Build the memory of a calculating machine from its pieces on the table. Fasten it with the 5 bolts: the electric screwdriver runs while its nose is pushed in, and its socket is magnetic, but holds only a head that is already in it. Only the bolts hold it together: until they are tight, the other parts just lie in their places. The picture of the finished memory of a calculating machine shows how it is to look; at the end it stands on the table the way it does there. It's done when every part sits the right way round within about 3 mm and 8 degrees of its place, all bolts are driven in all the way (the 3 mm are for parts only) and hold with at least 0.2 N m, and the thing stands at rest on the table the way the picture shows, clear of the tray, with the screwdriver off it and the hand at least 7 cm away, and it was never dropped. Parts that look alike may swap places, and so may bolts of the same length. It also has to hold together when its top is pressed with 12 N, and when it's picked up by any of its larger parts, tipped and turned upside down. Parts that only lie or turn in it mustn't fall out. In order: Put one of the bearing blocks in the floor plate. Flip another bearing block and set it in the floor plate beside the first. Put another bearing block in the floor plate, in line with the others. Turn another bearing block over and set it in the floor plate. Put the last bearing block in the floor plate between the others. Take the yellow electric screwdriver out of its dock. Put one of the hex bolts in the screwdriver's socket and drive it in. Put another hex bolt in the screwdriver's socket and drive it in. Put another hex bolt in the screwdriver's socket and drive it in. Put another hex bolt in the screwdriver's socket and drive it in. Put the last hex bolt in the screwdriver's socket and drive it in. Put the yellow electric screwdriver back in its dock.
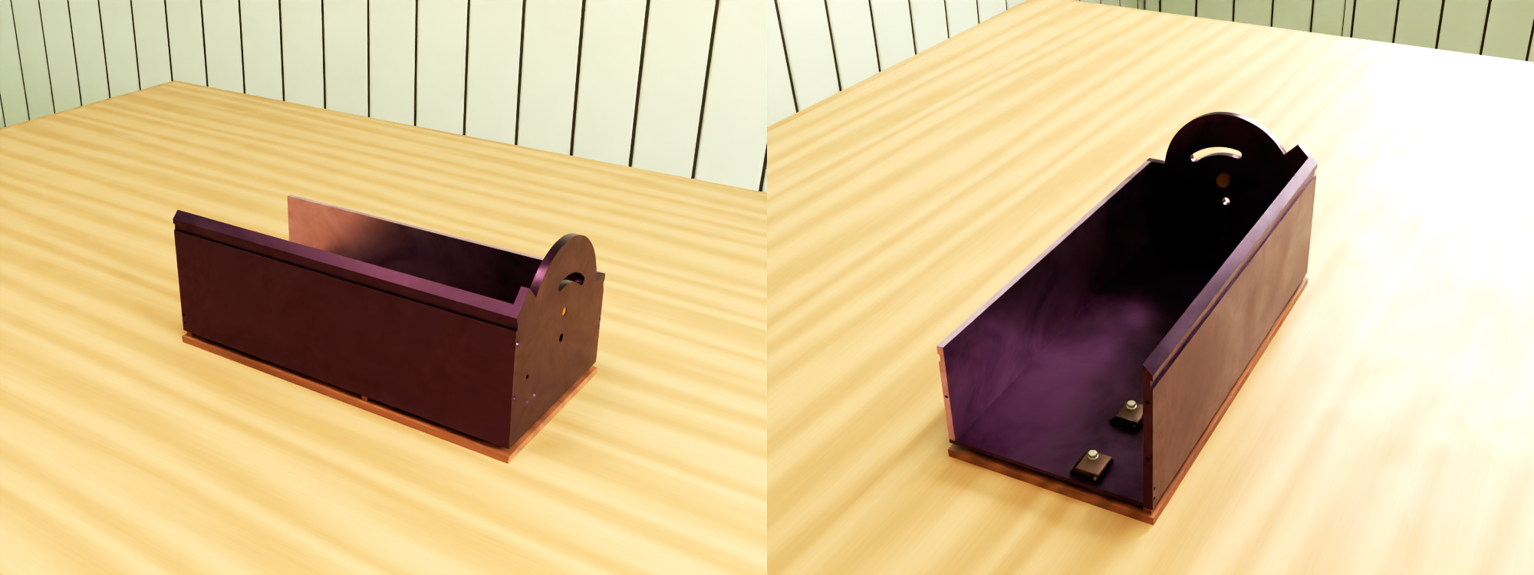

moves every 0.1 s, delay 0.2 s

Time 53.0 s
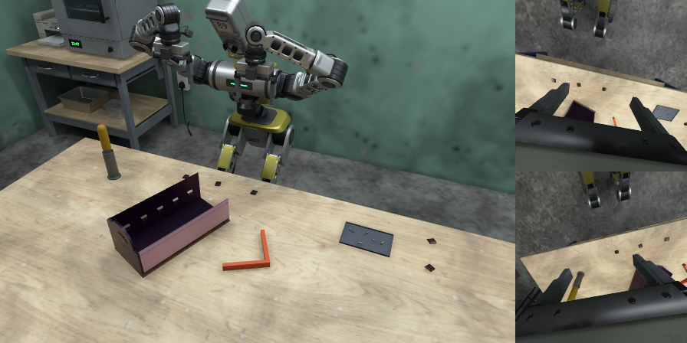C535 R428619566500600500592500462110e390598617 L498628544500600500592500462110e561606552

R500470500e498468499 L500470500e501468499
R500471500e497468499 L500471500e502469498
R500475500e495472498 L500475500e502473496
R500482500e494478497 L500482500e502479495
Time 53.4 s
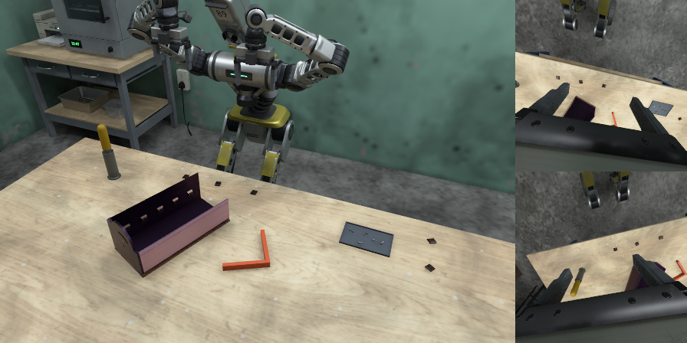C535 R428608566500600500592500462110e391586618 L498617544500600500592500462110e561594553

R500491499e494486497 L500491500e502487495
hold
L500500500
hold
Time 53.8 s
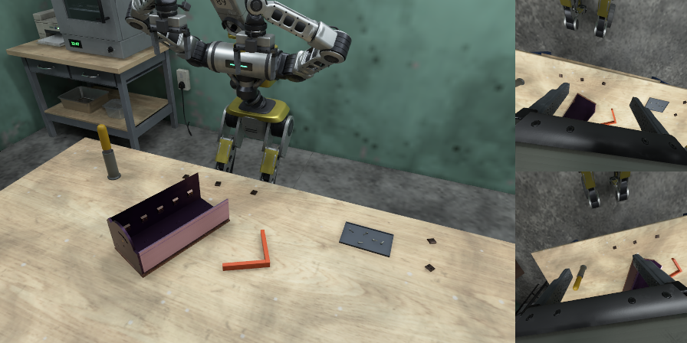C535 R428602566500600500592500462110e390580617 L498610544500600500592500462110e562588551

hold
hold
hold
hold
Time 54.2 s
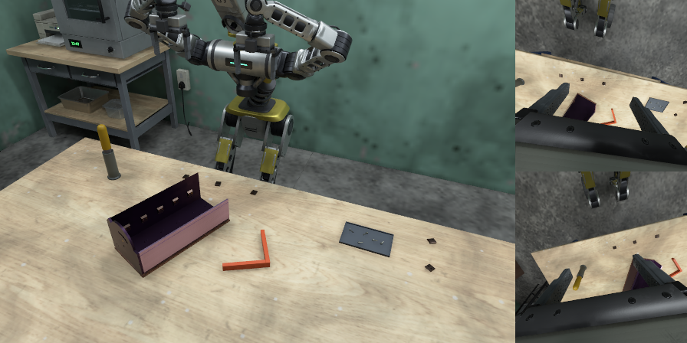C535 R428602566500600500592500462110e390580617 L498610544500600500592500462110e562589551

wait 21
R500501500500501500500 L501501499
R500502499500504500500e500497503 L503504497e505500502
R500505498500509500496e501494506 L506510495e509500504
R501509497500514500500e501492508 L510515492e514501505
R501513496500520499495e503490510 L514520488e518504506
R501516494500526499500e504490510 L519526485e522507507
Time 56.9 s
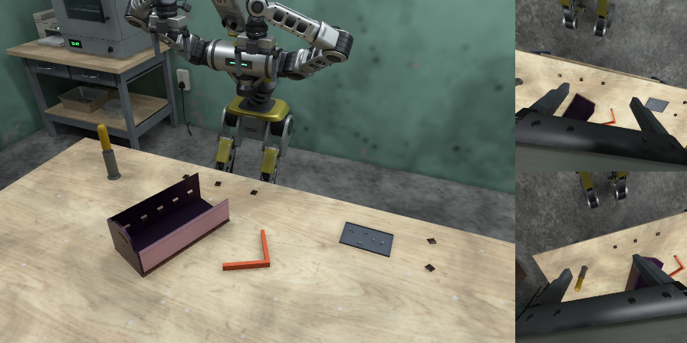C535 R428603565500600500588500453106e390578619 L500613542500600500592500462110e565589553

R501518493500531499495 L523533482
R501521491500535499500 L525537480
R501523491500536499494e500499501 L525538479
R500524492500537499500 L523536480
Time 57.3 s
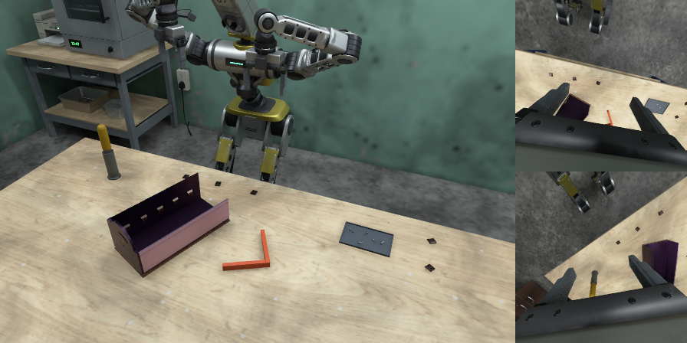C535 R429610562501600500563499422096e391576621 L508625535500600500592500462110e575596554

R501523493500537499494 L520531483
R501523493500537498500e502499500 L516526486
R501523492501537498495 L512519490e508507504
R501523492501538498500 L508512493
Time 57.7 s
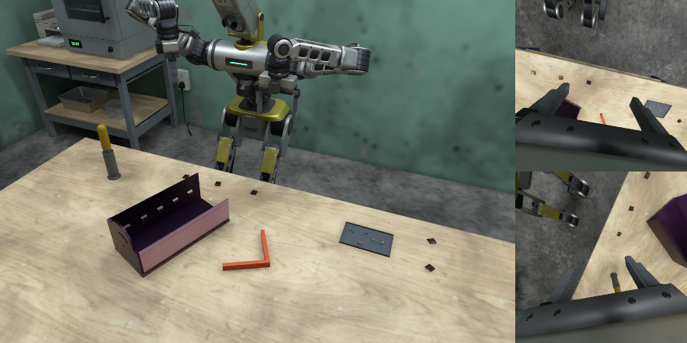C535 R429621559502600499513499401084e392575621 L517640527500600500592500462110e582604555

R501525491501538499494 L505506496
R502525491501537499500 L502503498
R502524492501537498494e506498495
R501523492501537498500
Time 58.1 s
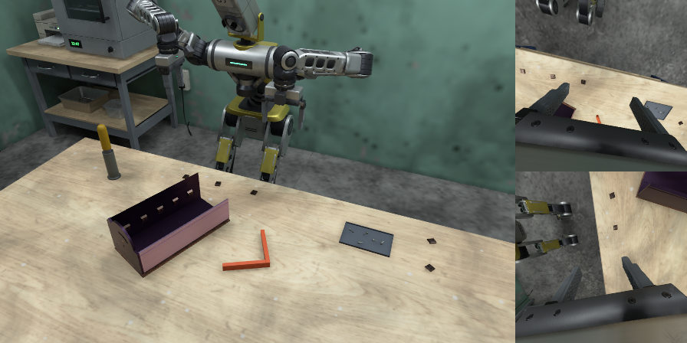C535 R429631555504600499459501409073e393575619 L520645525500600500592500462110e584605556

R500523492501537498494
R500523492502537498500e501505491
R501523492502537498495
R501523491502538499500e499511489
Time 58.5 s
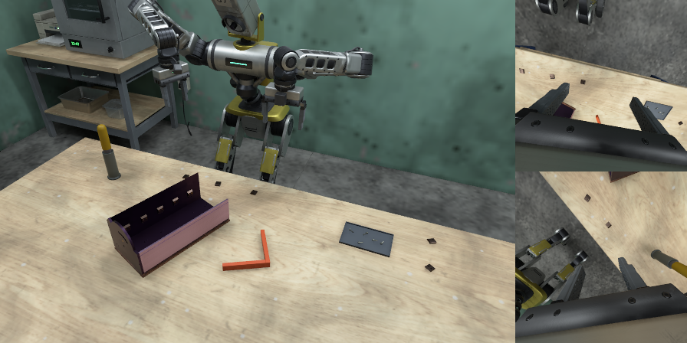C535 R430642551506600498414505450061e395575616 L520645524500600500592500462110e583605556

R501524491502538498494e496515488
R500524491502537498500e496514488
R500523492503537498494e497512489
R502523492503537498500e499512488
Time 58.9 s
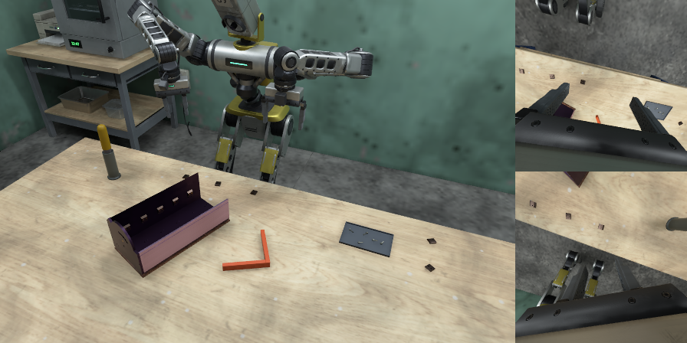C535 R430651548508600498400508496050e394580612 L520645524500600500592500462110e583605556

R503523491502537498496e500513489
R502523491503537498500e501513489
R502523491503538498497e500514489
R501523490503538498500
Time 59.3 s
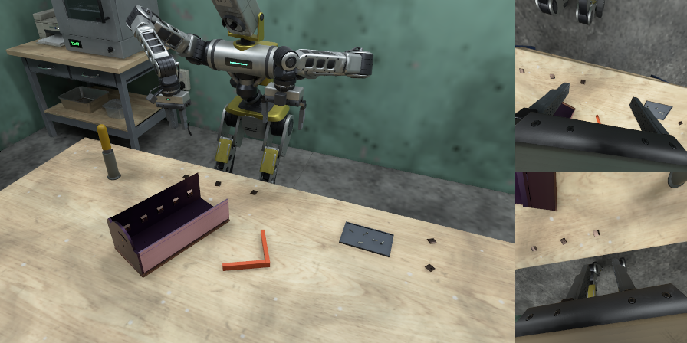C535 R431663544509600497417509555040e394586607 L520645525500600500592500462110e583605556

R501524491503537498500e500515489
R501524492503537498500e498517490 L500500500
R500524492504537497500e498518490
R501524492504537497500e501516490
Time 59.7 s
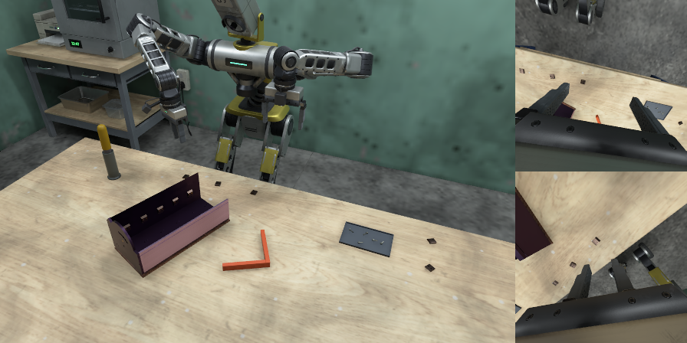C535 R431672541511599497452508587037e394592602 L520645524500600500592500462110e583605556

R502525492504535498503e500517490
R502526493503532498500e500518491
R501526495502527498500
R500525496502521499496
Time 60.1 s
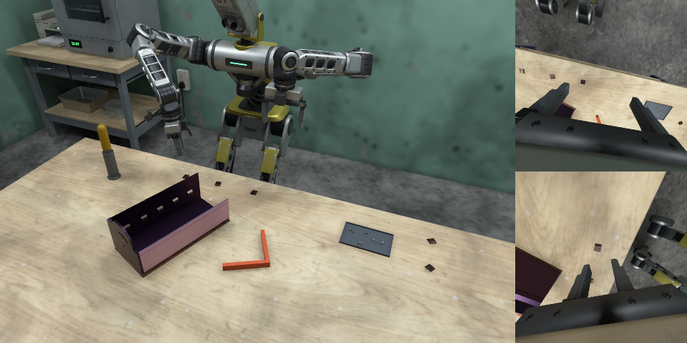C535 R432682537512599496503504600040e394600598 L520644524500600500592500462110e583605556

R500521496502515499500e502513493
R500519498501510499500e497517496
R499514499
R500510500500501500500
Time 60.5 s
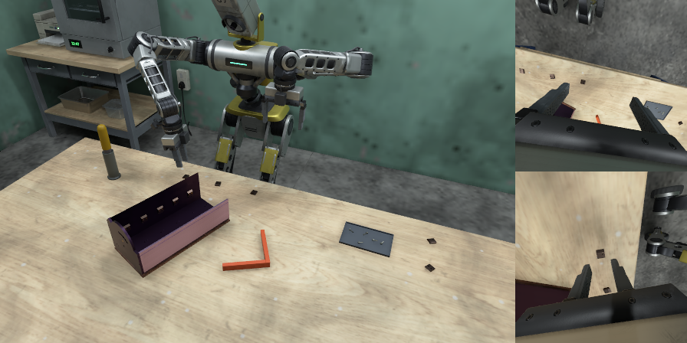C535 R432692536513599496531500595036e395606595 L520644524500600500592500462110e583605556

R500505500
hold
R500500500500500500500
R500500500
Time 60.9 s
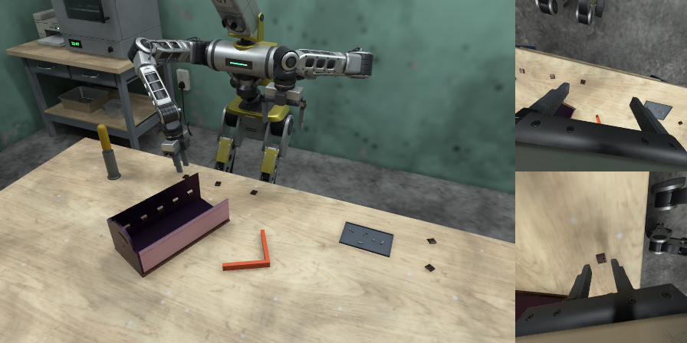C535 R432696535513599495533500594036e394608594 L520645524500600500592500462110e583605556

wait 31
R500502500
R500505500
R500511500
R501515500500499500500
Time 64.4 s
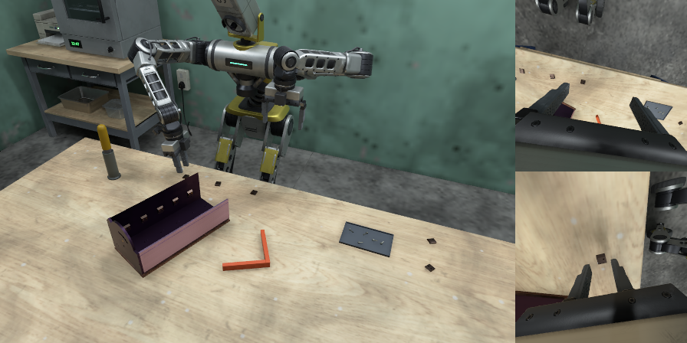C535 R432697535513599495533500594036e395608594 L520645524500600500592500462110e583605556

R501516500
R501513499
R500510500
R500506500
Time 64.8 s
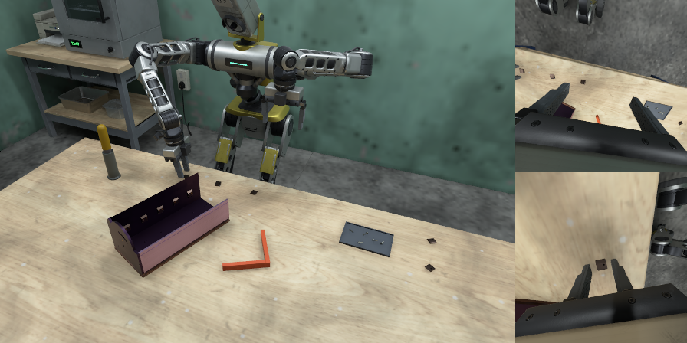C535 R432703535513599495533500595036e395612593 L520645524500600500592500462110e583605556

R500503501
hold
R500500500
R500500499500500500484
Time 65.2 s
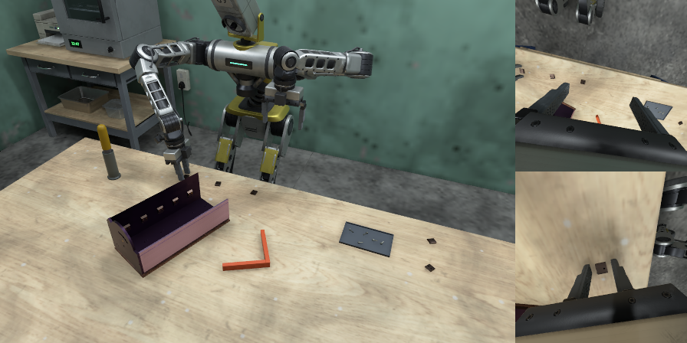C535 R432705536513599495533500595036e395613592 L520645524500600500592500462110e583605556

hold
hold
R500500501500500500480
hold
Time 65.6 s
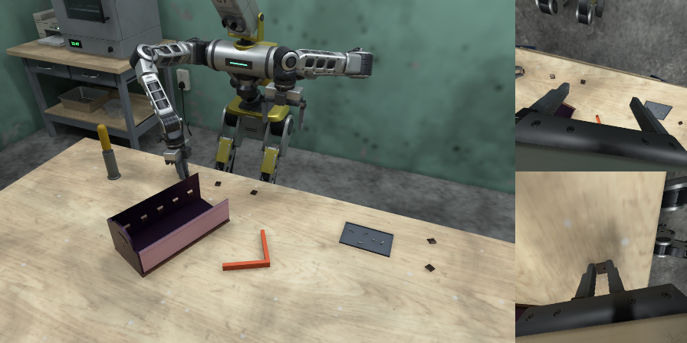C535 R432705535513599495533500595018e396613592 L520645524500600500592500462110e583605556

hold
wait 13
L499500500
R500498499 L496500503501498500500
R500494499500499500500 L492500506501496501493
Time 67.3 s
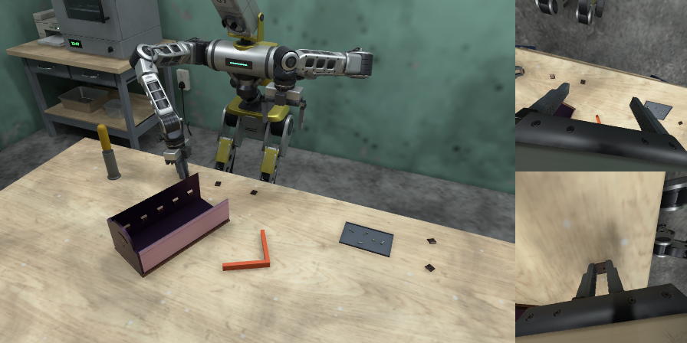C535 R432705536513599495533500595018e395613592 L520645525500600500593500462110e583605556

R499489500500497500500 L485500511502494502500
R496484502500495501500 L478500516503491503491
R492478503499490501500 L470500522504487505500
R488474505499485502500 L464499527505484506490
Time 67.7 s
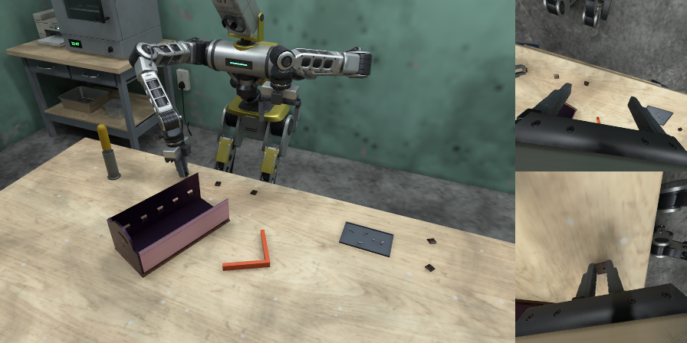C535 R432701536513599496529500596018e395611593 L514645529497600503596504471094e581604555

R483471508500478502500 L458499532507482506500e483489493
R479469511500472503500 L455499535508481506490
R475468512499467503500 L455498536508481505500
R473467513500464503500 L455498537509481505490e477488492
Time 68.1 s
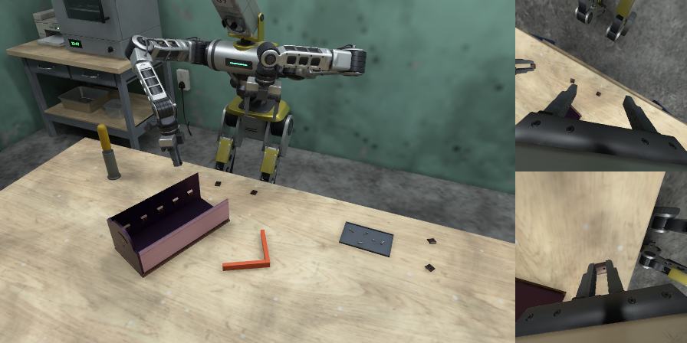C535 R425688539511599498498502600018e389605599 L497644542488599510599513497074e574600552

R471468514500462503500 L455499537509481505500
R470469514500461502500 L455499536509481505490
R470469514501460502500 L454499535510481505500e471488494
R471468513502460502500 L454499535511481504492
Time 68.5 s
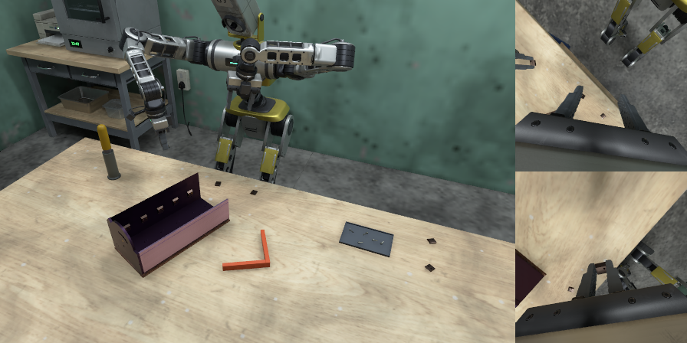C535 R413675545506600502446502584018e382601608 L478644558478596517595518526054e563595548

R473468513502461501500 L454499535511481504500
R473469513502461501500 L454499536512482504495e465489499
R471469513502461500500 L454499536512482503500
R471469513503461500500 L454499535512482503500
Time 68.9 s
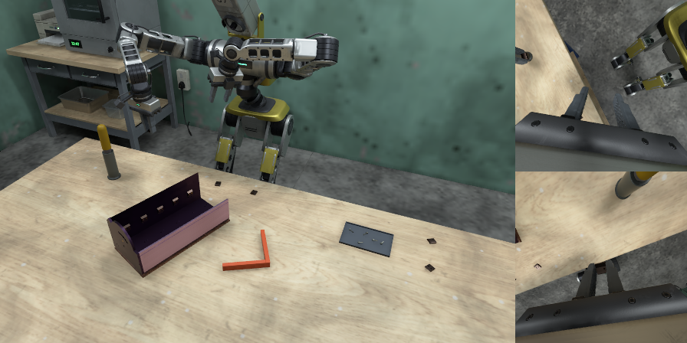C535 R399659551501600508406498534018e378598615 L457644576466590526581514557041e548590547

R473471512503464500500 L456498533512484503500
R477475510503468500500 L461497529511486503500e468491506
R482481508503474499500 L468498524510488502500
R487485507503480499500 L475498518508490502503
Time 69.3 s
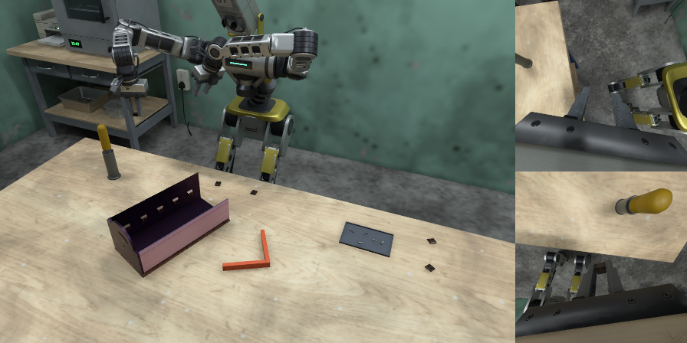C535 R389649556497599511401498490018e376597620 L441643588459585532568506573041e532586549

R491490504502486500500 L483499512505494501500
R494494502501492500500 L490498507503496501496
R497498501500496500500 L495499504
R499500500500499500500
